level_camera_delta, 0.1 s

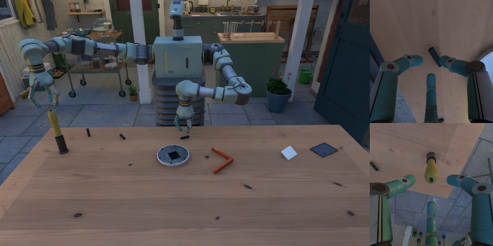R -636 505 1049, 0 100 0, -97 0 26, 62, tips 0 -39 147, 34 19 146, -34 19 147. L -5 730 1163, 0 100 1, 40 1 -92, 34, tips 0 25 146, 22 -13 147, -21 -13 146. Base. Camera 1545, -1 51 86, 100 1 0

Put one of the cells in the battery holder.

R500500500500500500501t500500500i500500500m500500500 L499525499500500500501t500500500i500500500m500500500 B500500500
